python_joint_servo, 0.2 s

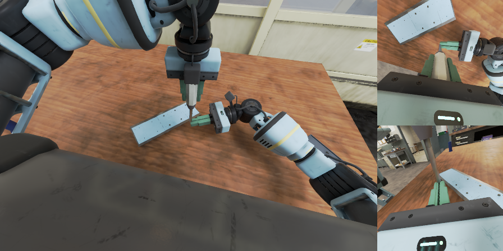R joints 79 23 -64 84 -48 61 -84, 454 56 849, -36 92 -14, 93 36 0, 2. L joints 128 24 -80 105 -80 101 93, 451 65 988, 0 1 -100, 17 -99 -1, 30. Torso joints 360. Base. Camera 197 15 1246, 51 12 -85, 22 -97 0
right.servo_j([1.372, 0.409, -1.117, 1.462, -0.840, 1.062, -1.466])
right.gripper.move(0.002)
left.servo_j([2.230, 0.416, -1.403, 1.839, -1.395, 1.756, 1.622])
left.gripper.move(0.030)
torso.move(0.360)
base.move(0.000, 0.000, 0.000)

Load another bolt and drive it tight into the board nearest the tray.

right.servo_j([1.372, 0.408, -1.114, 1.460, -0.833, 1.067, -1.469])
right.gripper.move(0.000)
left.servo_j([2.223, 0.422, -1.405, 1.848, -1.404, 1.744, 1.620])
left.gripper.move(0.014)
